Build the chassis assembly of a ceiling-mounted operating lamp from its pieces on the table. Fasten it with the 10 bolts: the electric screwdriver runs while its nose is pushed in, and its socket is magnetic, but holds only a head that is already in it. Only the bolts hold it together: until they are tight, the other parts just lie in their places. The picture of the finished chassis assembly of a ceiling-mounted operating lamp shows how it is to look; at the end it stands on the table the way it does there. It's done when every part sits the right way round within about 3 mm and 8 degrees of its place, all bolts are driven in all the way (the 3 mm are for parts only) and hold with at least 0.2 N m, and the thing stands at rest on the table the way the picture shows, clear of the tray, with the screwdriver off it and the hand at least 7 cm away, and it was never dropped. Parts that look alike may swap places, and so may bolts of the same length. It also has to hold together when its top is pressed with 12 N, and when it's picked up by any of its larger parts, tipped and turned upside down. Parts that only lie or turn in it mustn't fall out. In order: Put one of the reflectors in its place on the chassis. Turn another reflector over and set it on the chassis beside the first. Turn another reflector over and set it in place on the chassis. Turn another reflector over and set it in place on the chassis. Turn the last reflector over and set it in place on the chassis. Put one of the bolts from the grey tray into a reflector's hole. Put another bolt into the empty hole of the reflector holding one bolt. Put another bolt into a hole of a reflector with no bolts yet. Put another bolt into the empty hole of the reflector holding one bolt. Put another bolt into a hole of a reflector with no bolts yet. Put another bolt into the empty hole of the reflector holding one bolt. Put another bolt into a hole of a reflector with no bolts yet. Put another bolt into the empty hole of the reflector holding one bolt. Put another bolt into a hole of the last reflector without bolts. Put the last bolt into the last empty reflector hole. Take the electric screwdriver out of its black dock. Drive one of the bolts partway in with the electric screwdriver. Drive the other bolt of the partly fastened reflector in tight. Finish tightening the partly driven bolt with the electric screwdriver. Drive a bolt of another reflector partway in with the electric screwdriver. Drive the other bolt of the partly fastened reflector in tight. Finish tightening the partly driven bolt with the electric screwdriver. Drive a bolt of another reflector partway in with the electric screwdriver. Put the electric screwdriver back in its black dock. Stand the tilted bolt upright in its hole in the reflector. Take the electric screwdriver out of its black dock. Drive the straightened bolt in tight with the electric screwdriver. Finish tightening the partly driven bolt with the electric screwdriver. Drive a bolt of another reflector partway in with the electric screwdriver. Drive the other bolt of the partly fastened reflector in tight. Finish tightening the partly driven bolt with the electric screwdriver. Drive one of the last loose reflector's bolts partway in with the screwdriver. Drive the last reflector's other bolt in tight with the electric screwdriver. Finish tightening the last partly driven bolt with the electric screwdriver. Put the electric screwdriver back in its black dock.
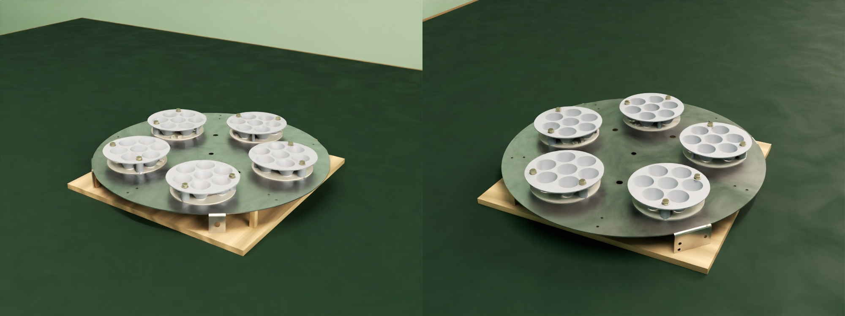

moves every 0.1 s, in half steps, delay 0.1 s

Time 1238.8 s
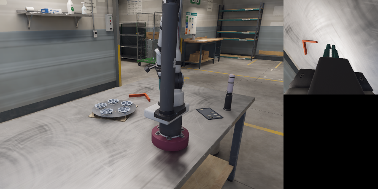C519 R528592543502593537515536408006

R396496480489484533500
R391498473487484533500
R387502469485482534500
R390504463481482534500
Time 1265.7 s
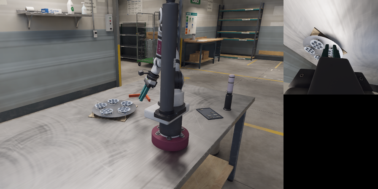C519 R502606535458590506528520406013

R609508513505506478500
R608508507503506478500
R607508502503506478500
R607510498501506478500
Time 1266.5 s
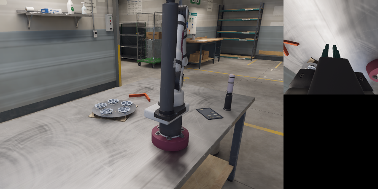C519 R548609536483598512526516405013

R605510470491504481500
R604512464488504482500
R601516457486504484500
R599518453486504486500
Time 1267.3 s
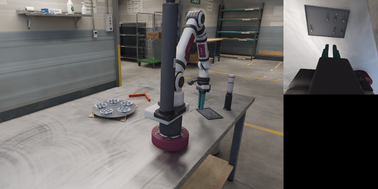C519 R590615519500600495522495403013

R547532468491502495500
R529530480492500497500
R515526490
R506516497498500498500
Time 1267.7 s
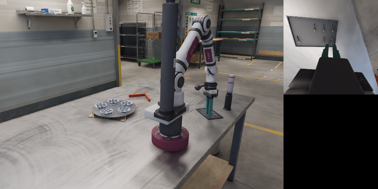C519 R598621513502599489521489403013

hold
hold
hold
hold
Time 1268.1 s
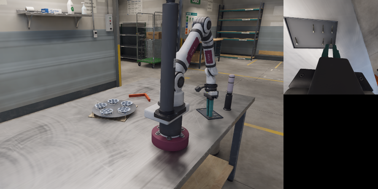C519 R599623513503599488521488403013

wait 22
R500504498
R500508498
R500510498
R500512498
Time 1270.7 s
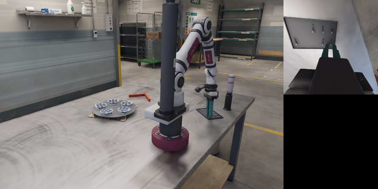C519 R599623513503599488521488403013

R500510498
R500506500
R500504500
hold
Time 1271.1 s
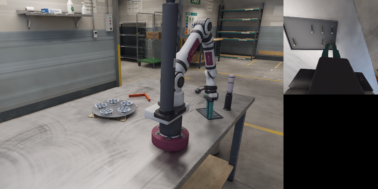C519 R599625513503599488521488403013

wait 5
R500502500500500500493
hold
hold
hold
hold
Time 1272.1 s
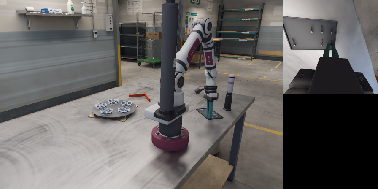C519 R599625512503599488521488403006

hold
R500504500500500500497
hold
R500504500500500500505
hold
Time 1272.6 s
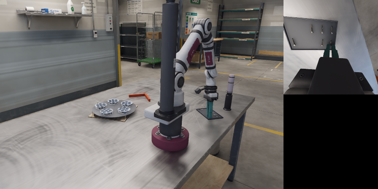C519 R599625513503599488521488403006

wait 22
R500502500
R498498500
R498488502502500502500
R493476505504500503500
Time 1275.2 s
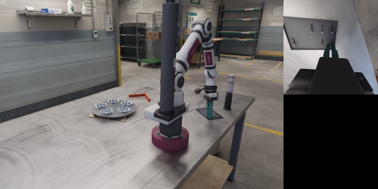C519 R598625513503599488521488403006

R483466510506500503500
R463462519513500506500
R444462529518498513500
R422468536524498519500
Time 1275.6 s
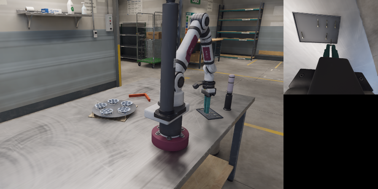C519 R593617516500600496521496402006

R408474540527498524500
R398478539528498530500
R394478536526498534500
R393478532521498537500
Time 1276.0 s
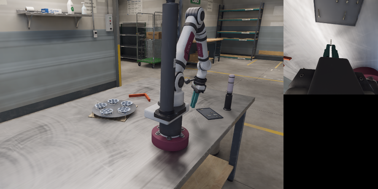C519 R573612523483598513521517404006

R390480525517498541500
R386478521512496542500
R387480515508494544500
R386484509504492547500
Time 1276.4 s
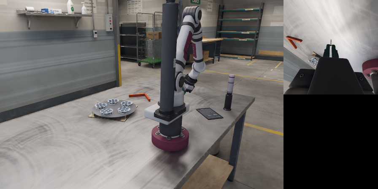C519 R549607528457588522517531407006

R389486503499492548500
R391486501494490548500
R391484497488488547500
R390486491484486546500
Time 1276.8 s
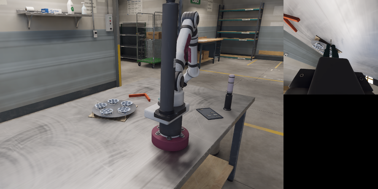C519 R525604529430569515512533406006

R389488487478486545500
R390488481474484545500
R394488476470480542500
R397490470464476542500
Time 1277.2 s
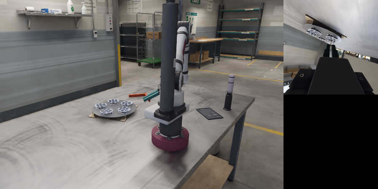C519 R502602525411545495515520403006

R404496467463476537500
R418508467463478531500
R437518473468482524500
R456524482480488515500
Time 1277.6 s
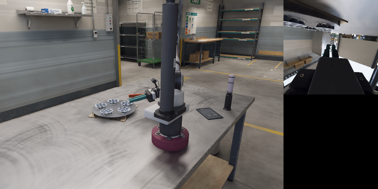C519 R483602518406518470530499405006

R473526488489494509500
R489522494494498503500
R496516499
R500508500
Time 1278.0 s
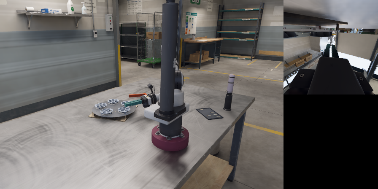C519 R478607516407510465535493406006

hold
hold
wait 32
R500502500
R498506502
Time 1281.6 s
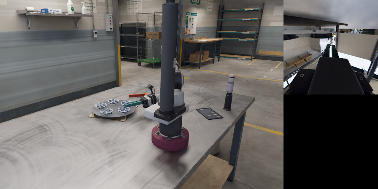C519 R478607516407510465535493406006

R498508502
R500508502
hold
R500502500
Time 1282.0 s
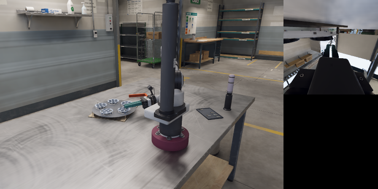C519 R478609516407510465535493406006

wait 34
R500502500500500498500
R500502500501500496500
R500502500
R500504500
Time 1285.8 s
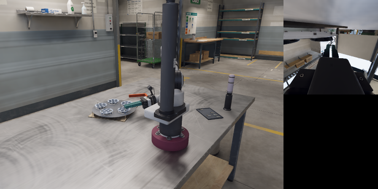C519 R478609516407512465534493406006

hold
R500504500
hold
hold
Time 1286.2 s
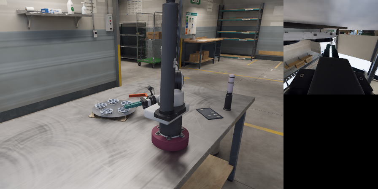C519 R478610516407512465534493406006

hold
hold
hold
hold
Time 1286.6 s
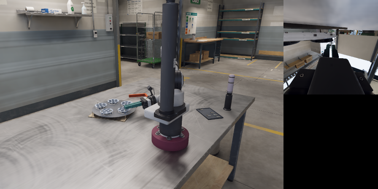C519 R478610516407512465534493406006

hold
hold
hold
hold
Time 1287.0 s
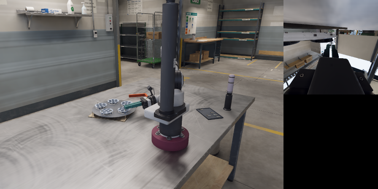C519 R478610516407512465534493406006

hold
hold
hold
hold
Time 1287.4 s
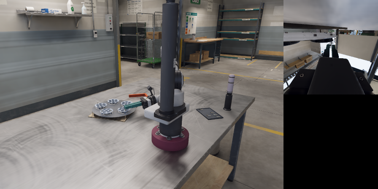C519 R478610516407512465534493406006

hold
hold
hold
hold
